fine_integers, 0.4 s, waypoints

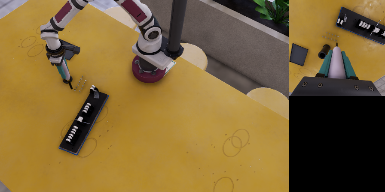R 331 -212 910, 1 -1 -100, 85 52 0, 29. Camera 673 495 1875, -41 -32 -85, -62 79 0
33148,-21200,91045,15256,27290,-136,2939

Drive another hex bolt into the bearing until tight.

32424,-20275,90403,15260,27288,-144,0
